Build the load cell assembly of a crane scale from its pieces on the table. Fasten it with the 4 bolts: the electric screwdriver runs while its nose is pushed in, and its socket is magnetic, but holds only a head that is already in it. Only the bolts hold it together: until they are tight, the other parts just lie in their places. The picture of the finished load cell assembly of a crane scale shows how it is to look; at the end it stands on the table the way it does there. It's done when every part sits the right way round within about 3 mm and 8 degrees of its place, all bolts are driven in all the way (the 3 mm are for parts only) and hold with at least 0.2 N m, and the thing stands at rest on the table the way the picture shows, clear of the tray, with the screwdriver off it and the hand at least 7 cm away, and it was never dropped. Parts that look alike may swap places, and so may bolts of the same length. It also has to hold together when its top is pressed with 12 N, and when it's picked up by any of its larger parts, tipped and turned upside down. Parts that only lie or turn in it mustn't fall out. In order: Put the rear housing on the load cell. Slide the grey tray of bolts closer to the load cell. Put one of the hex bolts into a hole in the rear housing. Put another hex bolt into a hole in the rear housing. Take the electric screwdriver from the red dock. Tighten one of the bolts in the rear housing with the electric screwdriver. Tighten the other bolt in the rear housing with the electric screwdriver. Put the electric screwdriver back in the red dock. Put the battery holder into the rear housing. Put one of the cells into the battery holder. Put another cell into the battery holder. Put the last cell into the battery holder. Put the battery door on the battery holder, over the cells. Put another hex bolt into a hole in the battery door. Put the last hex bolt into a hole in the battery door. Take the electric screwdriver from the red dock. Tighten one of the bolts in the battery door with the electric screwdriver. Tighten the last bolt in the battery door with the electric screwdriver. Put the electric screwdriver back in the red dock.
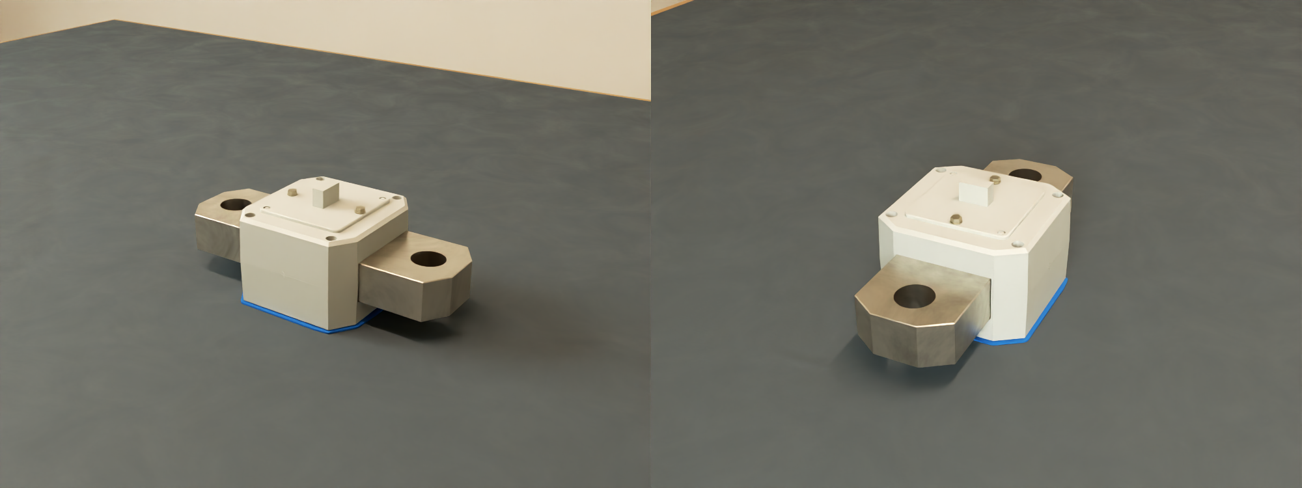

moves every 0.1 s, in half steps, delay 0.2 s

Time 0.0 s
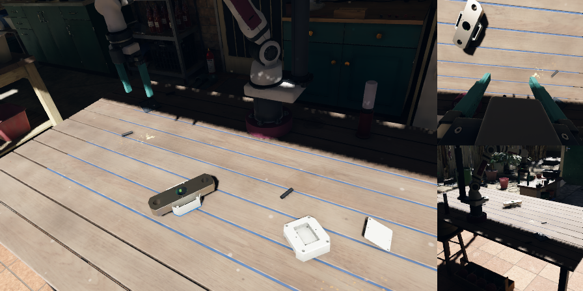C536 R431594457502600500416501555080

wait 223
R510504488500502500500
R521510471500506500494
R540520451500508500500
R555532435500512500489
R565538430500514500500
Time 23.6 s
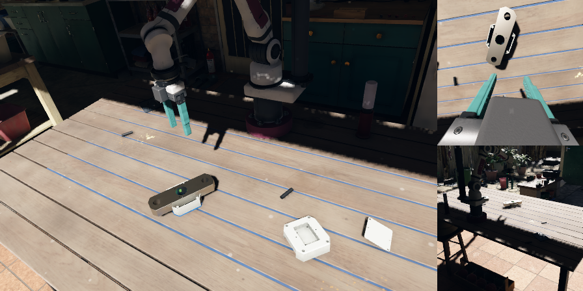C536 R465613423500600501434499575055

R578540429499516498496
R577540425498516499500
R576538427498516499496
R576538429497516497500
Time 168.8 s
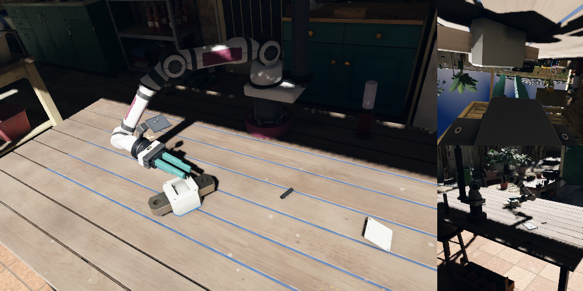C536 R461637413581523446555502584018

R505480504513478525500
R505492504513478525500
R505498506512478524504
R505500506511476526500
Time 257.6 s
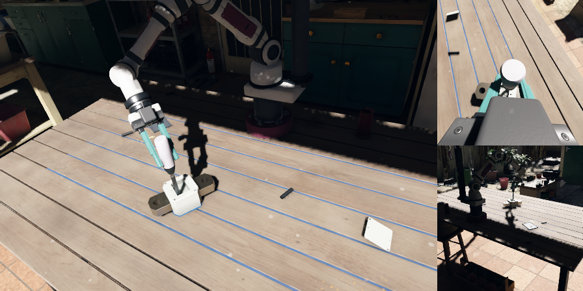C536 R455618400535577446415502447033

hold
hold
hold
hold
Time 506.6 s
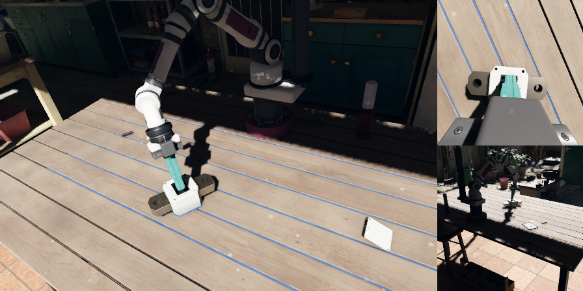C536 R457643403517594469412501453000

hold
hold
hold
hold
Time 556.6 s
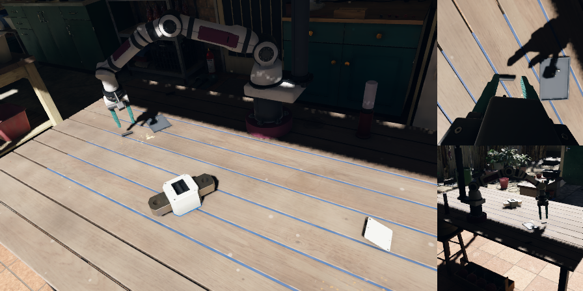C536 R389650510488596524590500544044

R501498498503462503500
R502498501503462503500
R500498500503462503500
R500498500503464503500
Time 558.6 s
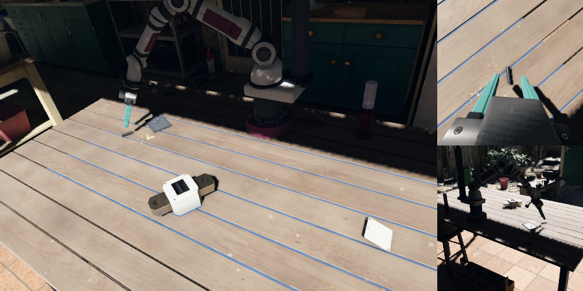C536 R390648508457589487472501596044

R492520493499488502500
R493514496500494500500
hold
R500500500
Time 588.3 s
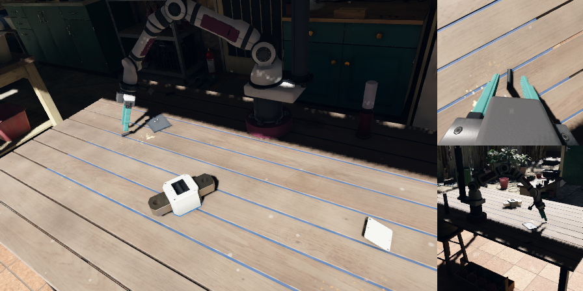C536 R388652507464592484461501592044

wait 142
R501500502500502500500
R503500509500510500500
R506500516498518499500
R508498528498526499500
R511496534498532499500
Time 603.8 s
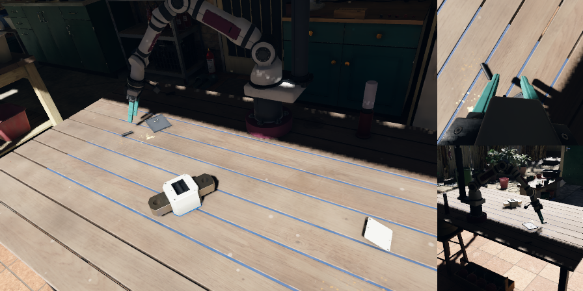C536 R393651524462592504519504598044

R516498538500538500500
R516498538498538499500
R516498538498538499500
R516498538498538499500
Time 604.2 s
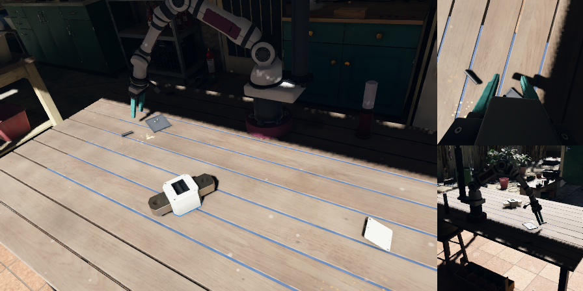C536 R396651532465593513545504589044

R514496538498538499500
R512498535498538499500
R511498534500538500500
R512498535500538500500
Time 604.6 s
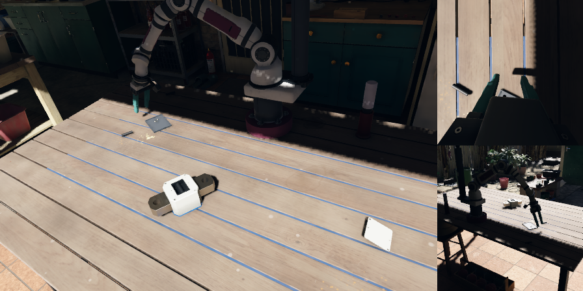C536 R399650539470593521568505573044

R514498536498538499500
R514500536498538499500
R514498536500538500500
R514496536500538500500
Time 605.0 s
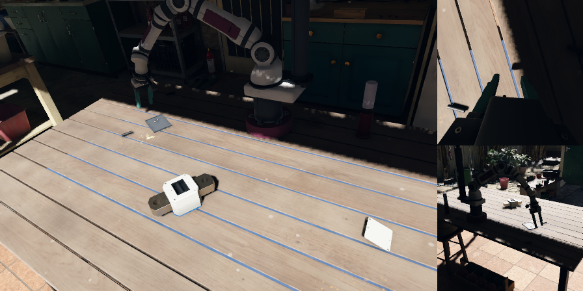C536 R402650547477593528585506552044

R514496536499538502500
R512500535499538502500
R513500533499538502500
R515498534500538500500
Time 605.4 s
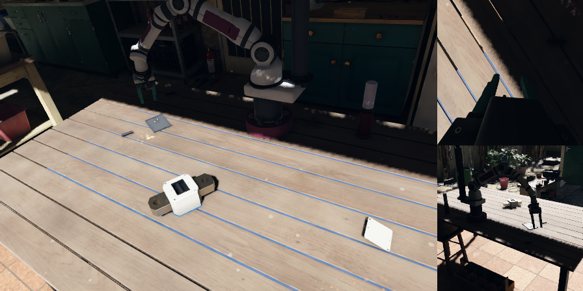C536 R405649554484593533596507527044

R517496532499538502500
R517496532499536502500
R517496534499536502500
R516498536499538502500
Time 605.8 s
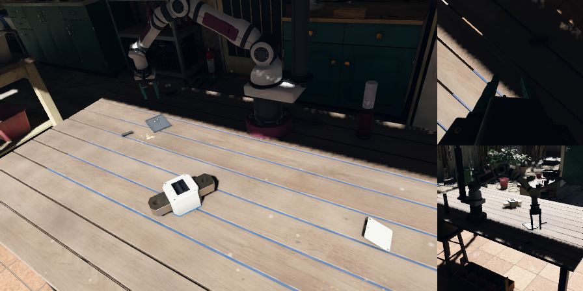C536 R408649561493593535600508499044

R515500534499538502500
R513500533500538500500
R514500531500538500500
R514498529499536502500
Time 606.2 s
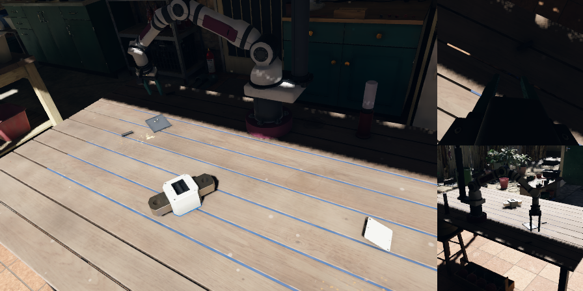C536 R411648569502594535596509472044

R516498532501536502500
R515498534501538502500
R515496534501538502500
R516498532499538502500
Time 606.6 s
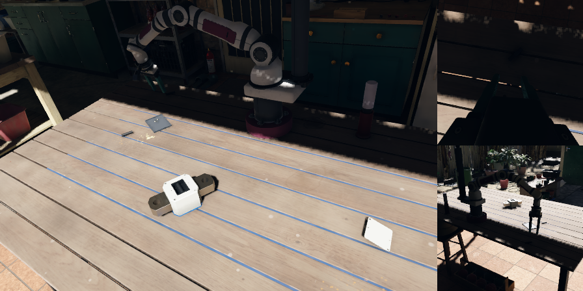C536 R414648576510594534584510447044

R517498534499538502500
R515500534501536502500
R515508534502532501500
R514516529502526501500
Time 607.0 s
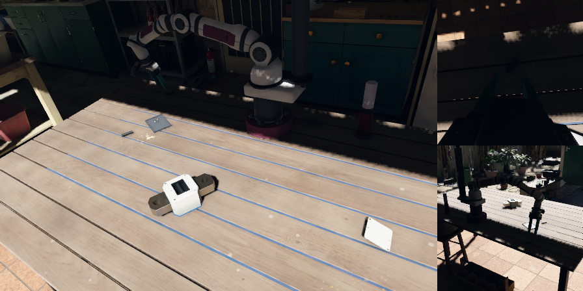C536 R418648583518594530567511426044

R512522522502516501500
R506522514502508501500
R502512507
hold
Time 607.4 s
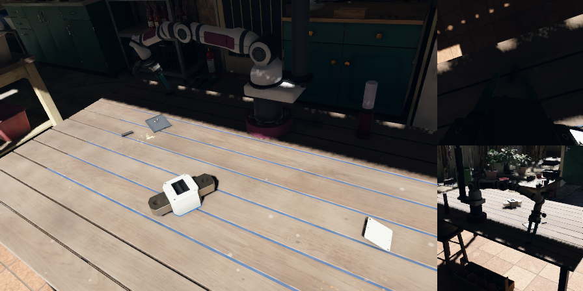C536 R420652587521594528556512418044

R500500500500500500500
hold
hold
hold
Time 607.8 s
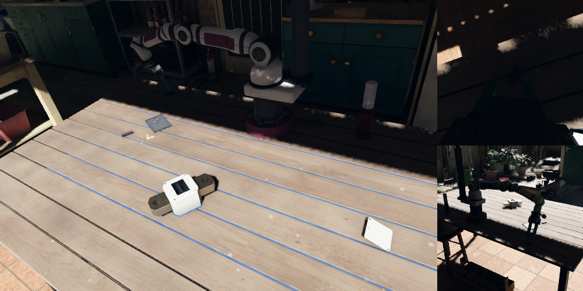C536 R420652588521594528556512418044

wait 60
R502502501499502502494
R508504500496508505500
R515508500495516509492
R521512500495522511492
R525516499494526513500
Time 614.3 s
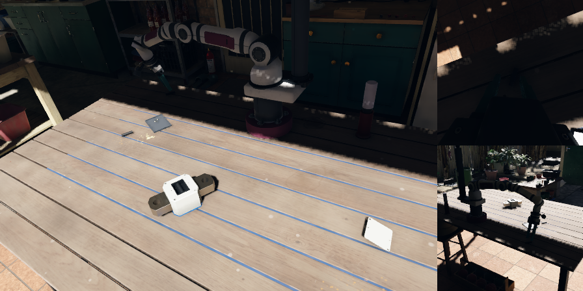C536 R422653588520595525550512414036

R523514501493524515492
R516514501494520513500
R512516502496512507494
R508516502497506503500
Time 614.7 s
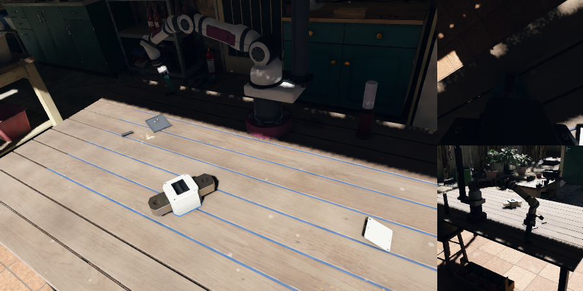C536 R426656588514597518534513407023

R504516501
R502514501
hold
hold
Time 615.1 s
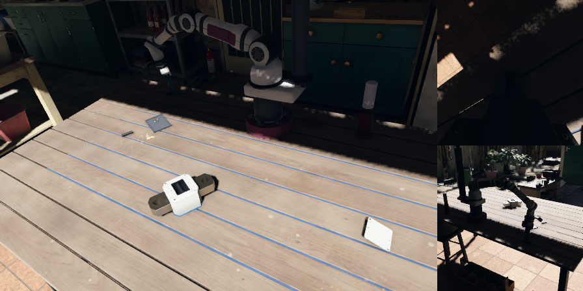C536 R427659588513598516531512406017

R499500502502500501493
hold
R500500500500500500500
hold
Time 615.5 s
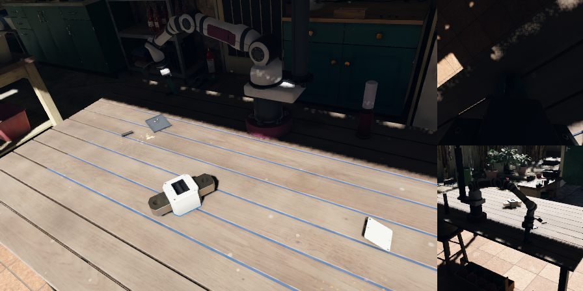C536 R427660588513598517531512406016

R500500500500500500496
hold
R500500500500500500496
R500490500
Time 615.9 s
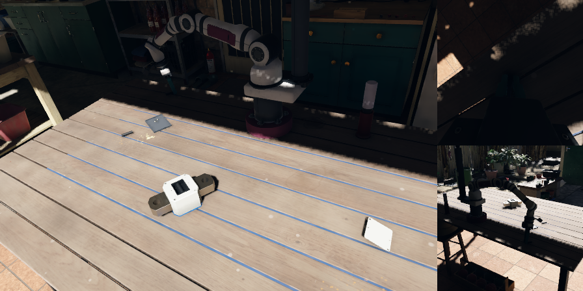C536 R427660588513598517531512406010

R500476500
R500470500
R498474499
R499482498
hold
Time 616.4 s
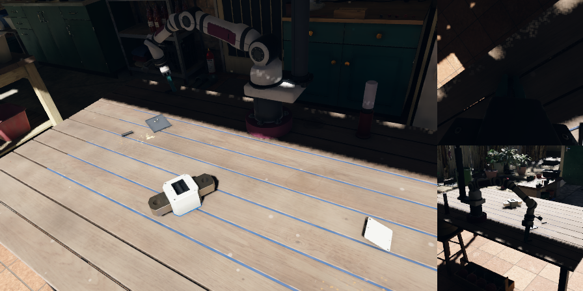C536 R427655588513598517531512406010

hold
hold
hold
hold
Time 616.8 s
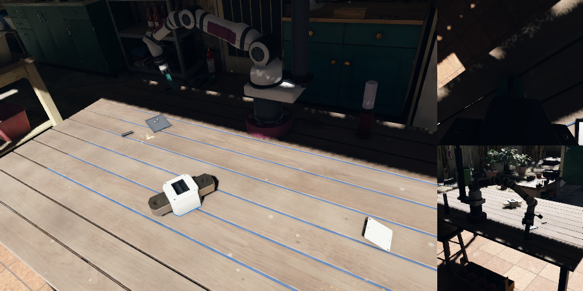C536 R427654588513598517531512406010

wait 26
R498498491
R497494470501494498500
R492490443499488498500
R485486416499484498500
R484482399499482498500
R490482393499480496500
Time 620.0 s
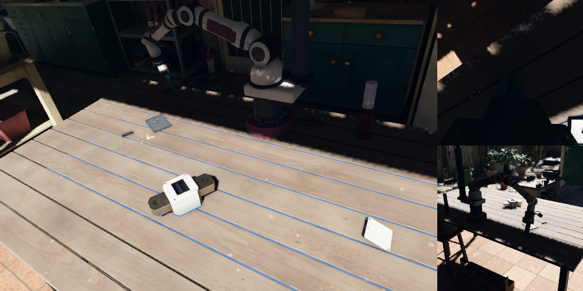C536 R426652580513598518537512408010

R497484393497478495500
R502486394497478495500
R506486395497476495500
R509484394497474495500
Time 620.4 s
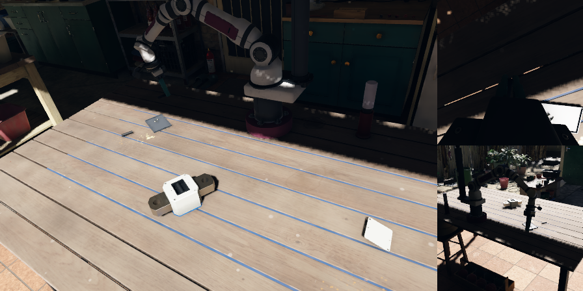C536 R424649558512597521551512415010

R513482393497474495500
R516482390498472493500
R518482391500472494500
R516482390500470494500
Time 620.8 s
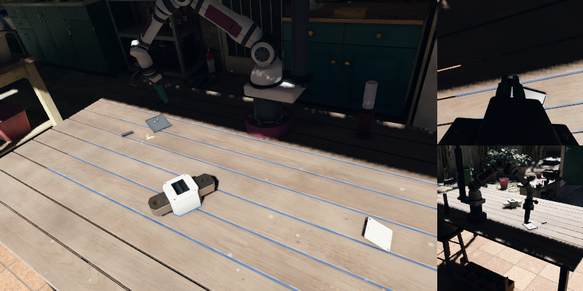C536 R426645536510597523566510426010

R516484392499470496500
R518488393499470496500
R520492393500470494500
R520492393500468494500
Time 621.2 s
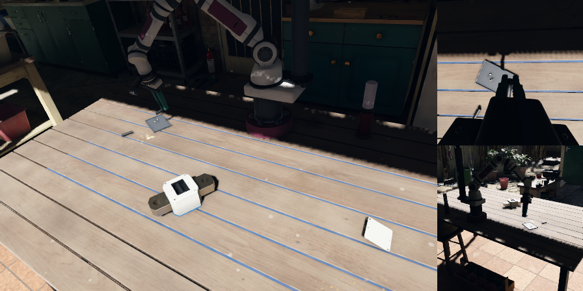C536 R429641513508596526581509442010

R521490394500468494500
R523490396500468494500
R523490394499468496500
R524490392501468496500
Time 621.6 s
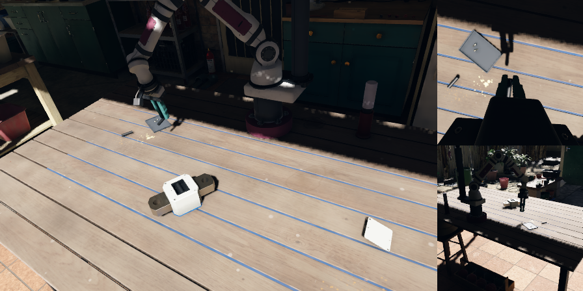C536 R434640491505595529592507462010

R526490393501468496500
R526490391502468494500
R526490391502468494500
R526490393501468496500
